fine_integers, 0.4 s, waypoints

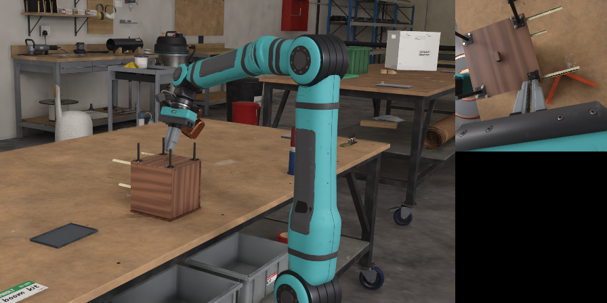R 589 -102 174, 2 40 -92, 100 -7 -1, 6. Base. Camera -501 1337 555, 51 -83 -21, -85 -53 3
58918,-10232,17419,-20611,-19282,-4273,596,0,0,0

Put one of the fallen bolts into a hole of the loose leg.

58796,-10388,17346,-20609,-19281,-4263,0,-1,21,2
